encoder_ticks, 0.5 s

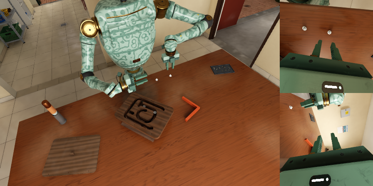R joints 21 26 -24 106 132 -73 38, 415 -36 215, 0 100 0, 0 0 100, 30. L joints 69 56 -90 141 95 -107 110, 288 205 104, -1 2 -100, 16 99 2, 30. Torso joints 317. Base. Camera 1044 -242 840, -64 16 -75, 37 92 -11
2283,2347,1779,3249,3553,1215,2479,30,2829,2687,1022,3652,3132,827,3305,30,317,0,0,2048

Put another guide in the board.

2283,2347,1779,3249,3552,1215,2478,30,2733,2731,1011,3625,2988,916,3273,30,317,0,0,2048
